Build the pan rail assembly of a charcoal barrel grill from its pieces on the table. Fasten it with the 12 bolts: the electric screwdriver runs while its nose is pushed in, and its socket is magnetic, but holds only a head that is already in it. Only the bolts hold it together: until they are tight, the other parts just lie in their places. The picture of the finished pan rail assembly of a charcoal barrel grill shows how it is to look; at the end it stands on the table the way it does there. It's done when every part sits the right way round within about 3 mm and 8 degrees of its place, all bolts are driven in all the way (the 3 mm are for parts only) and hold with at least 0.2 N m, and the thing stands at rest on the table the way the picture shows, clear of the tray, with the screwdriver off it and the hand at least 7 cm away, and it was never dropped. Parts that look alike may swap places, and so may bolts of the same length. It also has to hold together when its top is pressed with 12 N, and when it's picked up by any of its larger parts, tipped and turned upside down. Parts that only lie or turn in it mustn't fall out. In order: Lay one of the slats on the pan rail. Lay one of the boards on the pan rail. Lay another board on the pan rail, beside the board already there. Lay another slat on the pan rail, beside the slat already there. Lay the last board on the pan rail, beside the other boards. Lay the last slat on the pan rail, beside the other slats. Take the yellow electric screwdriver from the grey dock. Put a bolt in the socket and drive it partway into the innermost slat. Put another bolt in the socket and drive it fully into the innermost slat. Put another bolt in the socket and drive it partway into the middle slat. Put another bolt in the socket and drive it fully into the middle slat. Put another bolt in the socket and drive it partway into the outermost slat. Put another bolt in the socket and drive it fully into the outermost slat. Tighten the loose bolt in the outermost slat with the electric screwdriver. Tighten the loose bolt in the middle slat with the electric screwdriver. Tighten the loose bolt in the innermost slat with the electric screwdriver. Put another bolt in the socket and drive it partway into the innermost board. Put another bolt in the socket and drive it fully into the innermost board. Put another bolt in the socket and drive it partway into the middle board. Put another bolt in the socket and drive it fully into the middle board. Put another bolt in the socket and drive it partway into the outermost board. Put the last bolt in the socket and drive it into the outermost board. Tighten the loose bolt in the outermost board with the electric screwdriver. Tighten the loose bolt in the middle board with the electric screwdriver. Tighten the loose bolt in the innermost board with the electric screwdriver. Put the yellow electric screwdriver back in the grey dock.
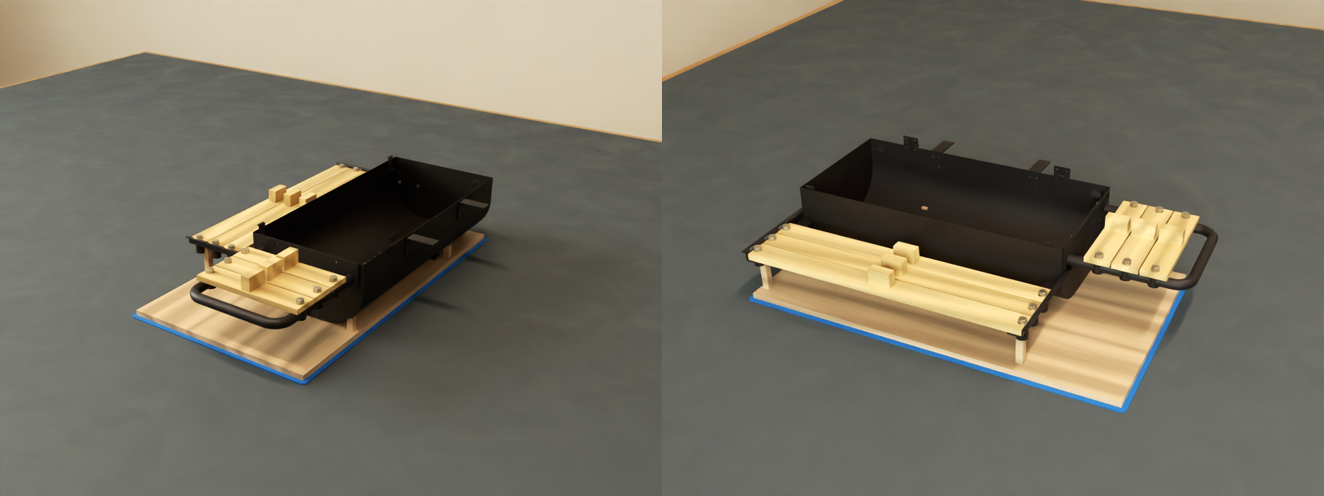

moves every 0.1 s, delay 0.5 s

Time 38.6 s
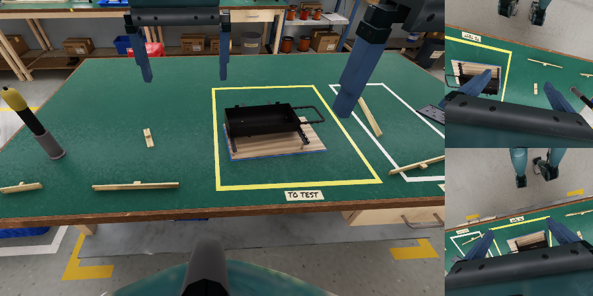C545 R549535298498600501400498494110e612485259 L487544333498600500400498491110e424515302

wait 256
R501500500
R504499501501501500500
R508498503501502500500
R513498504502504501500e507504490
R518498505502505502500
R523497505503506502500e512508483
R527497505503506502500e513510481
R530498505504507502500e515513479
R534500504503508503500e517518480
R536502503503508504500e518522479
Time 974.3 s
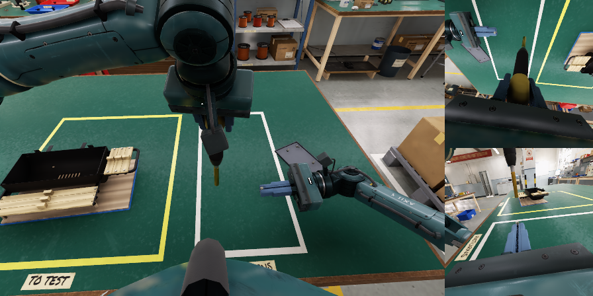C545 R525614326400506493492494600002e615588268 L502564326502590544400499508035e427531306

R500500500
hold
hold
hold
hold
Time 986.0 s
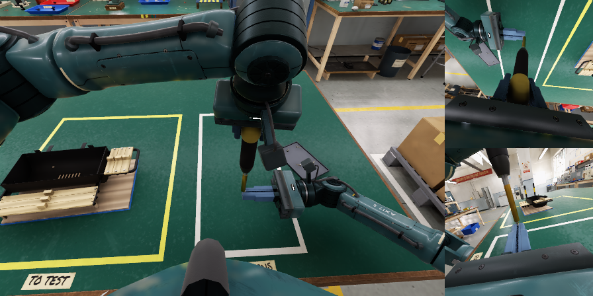C545 R515612323400498494494501600002e611593268 L515568325502589545400499508035e439532309

R498499500
R497499500
R497499500
R499499500499500499500
R500500500499500496500
R502500500500500493500
R502500500501500491500
R502500500501500490500
R502500500501500490500
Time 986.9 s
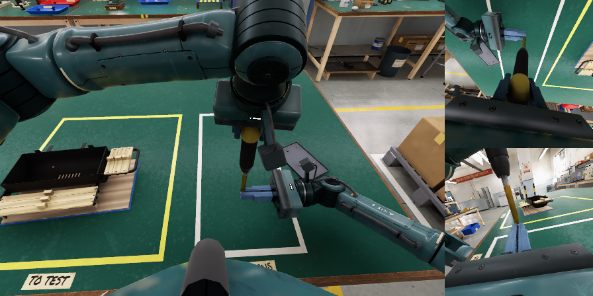C545 R514612323400498494494502600002e610593268 L514568325502589545400498508035e439532309

R503500500500500491500
R503500500500500492500
R502500500500500495500
hold
hold
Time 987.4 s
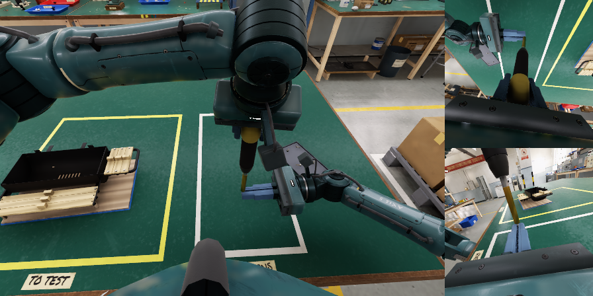C545 R514611323401512494494502600002e614588270 L515568325502589545400498508035e439532309

hold
hold
hold
hold
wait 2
L500499499500505501500
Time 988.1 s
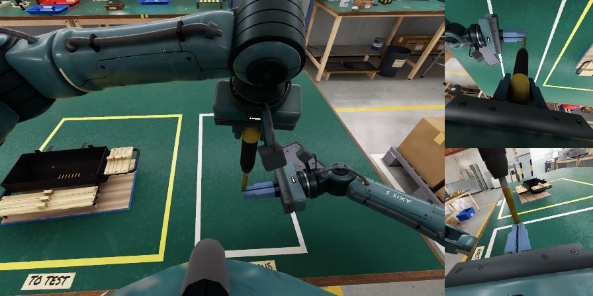C545 R515611323402521494495502600002e617584272 L515568325503589545400499508035e439532309

L501500499500510501500
L501500499500515501500
L501500500500518501500
L501499500500519500500
L501499499500519501500
L501499499500519501500
L501499499500519501500
L501499499500519500500
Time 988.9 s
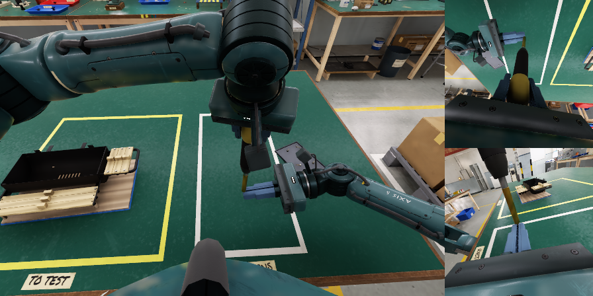C545 R515612323402521494495502600002e617584272 L515568325510589544403499524035e437533308

L501500498500519500500
L501500498500519500500
L501499499500519501500
L501499499500519501500
L500500499500519500500e492503498
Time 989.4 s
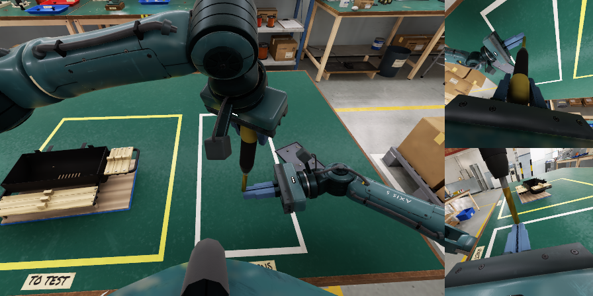C545 R515611323402521494495502600002e617584272 L516568325524589538417499555035e430536307

L500500498500519500500
L500500498500519500500
L501500498500519501500
L501499499500519500500
L500499499500517500500
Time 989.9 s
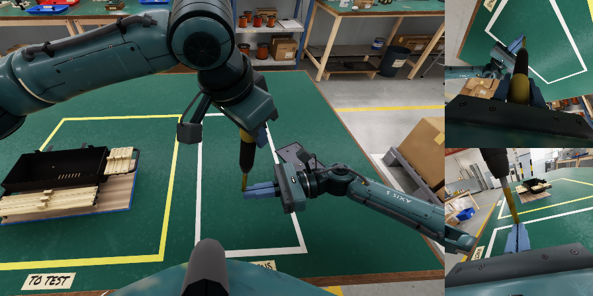C545 R515612323402521494495502600002e617584272 L516568324536589527441499580035e425539306

L500500498501513500500
L500500499501507500500
hold
hold
L500499500500500500500
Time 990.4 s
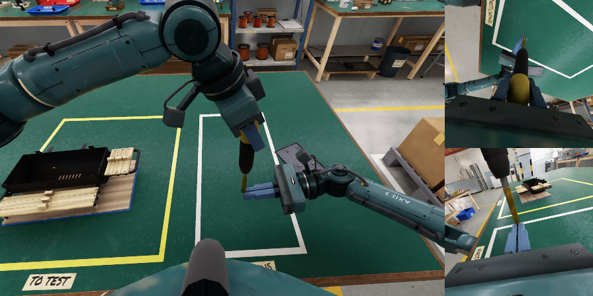C545 R515612323402521494495502600001e616584272 L516569324543589513471500596035e423542306

hold
hold
hold
hold
hold
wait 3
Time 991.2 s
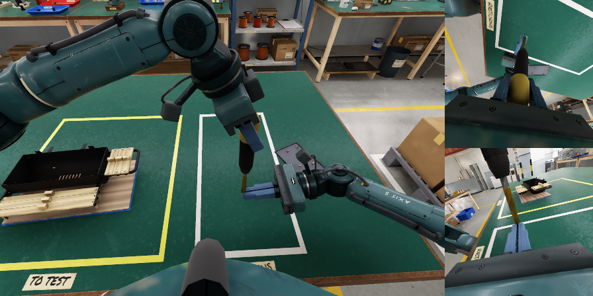C545 R515612323402521494495502600002e616584272 L516569324544589510480499598035e423543306

hold
hold
hold
hold
R500500500500500500514
R500500500500500500510
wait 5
R502500499 L499494500
R504500499 L496486500500499500500
R508500500500499499500 L483486500500496501500
R511500501 L465492500500492501500
R514500506501500497500 L452497501499489501500
R516501510502499493500 L447499501499487501500
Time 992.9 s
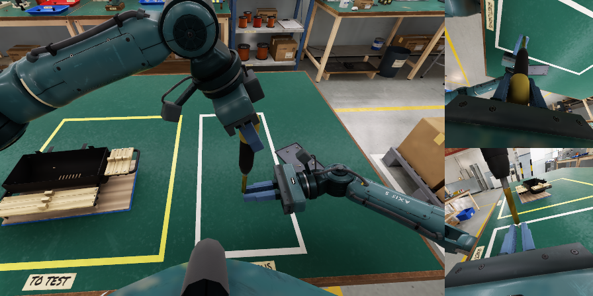C545 R515612323402521494495502600012e616584272 L516569324544589510480499598035e423544306

R517502516504498489500 L447500501499487502500e457499476
R516504520505498485500e503486515 L447500501499487502500
R515505522505498483500 L447499500499487502500e461498472
R515506523505498483500 L447499500498487502500
R516502524506497484500 L448495501499487502500
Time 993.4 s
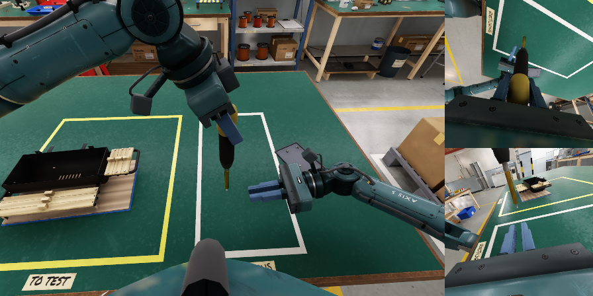C545 R520613324403523494494502600012e618582271 L504565324542590514470499595035e413542302

R516504523505497483500 L449497500499487501500
R517504523505497483500 L448500500499487501500
R517504523505497483500 L446500501500487501500
R517503523505497483500 L446500501500487501500
R516503524505497483500 L447500501500487501500e479497460
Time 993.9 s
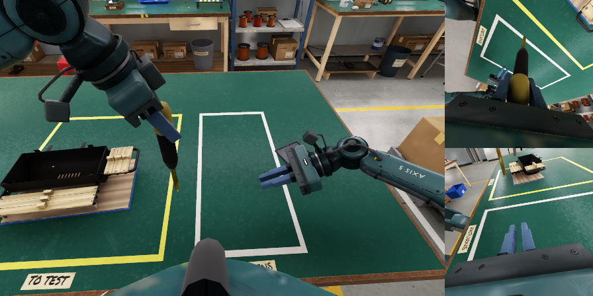C546 R528613334412547493490495599012e619575278 L476564323535591521449500586035e392541287

R516503524504497483500 L447500502500487501500
R516504523504496483500 L447499502500487501500
R516505523504496483500 L447499502500487500500
R516503524504496483500 L447499501501487500500
R517502524503496483500 L446499501501487500500
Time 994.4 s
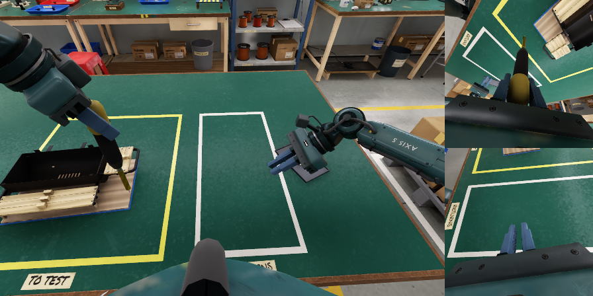C545 R536615346430571494482490598012e615569287 L449564323528592528430500571035e378542268

R517501523503496483500 L445499501501487500500
R518502522503495483500 L446498502501487500500
R518502522503495483500 L447498502501487500500
R517502522503496483500 L448498502501487500500e499501482
R516501523503496483500 L448499501502486500500
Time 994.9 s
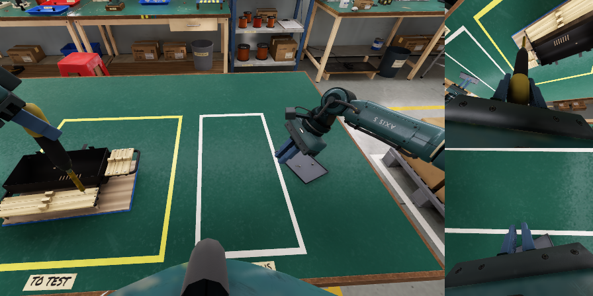C545 R544619358455589497472489595012e608564297 L421565324520592534415499553035e371542248

R515501520502496485500 L447499500502486500500
R513502517502497488500 L447498500501487499500
R510507511502498492500 L453501500501489499500
R506511507501498495500 L462504500501490500500
R503513503 L476511499
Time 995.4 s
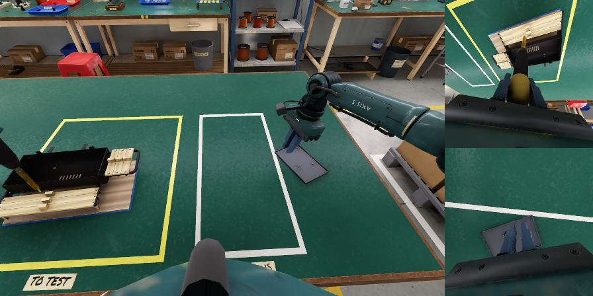C545 R552620370484599499462494592012e598559306 L393565324512591540405499532035e369539235

R501514501500500499500 L489518499500497500500
R500512500 L498521500
R499508500 L500519500
R500504500 L500511499
L501504499
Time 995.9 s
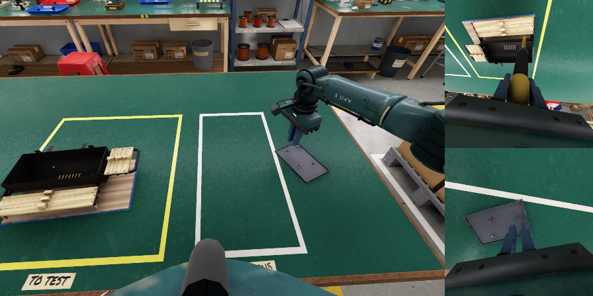C545 R558622378503600502456499590012e589557310 L369565324504590544401500511035e369538229

hold
hold
L500499500
hold
hold
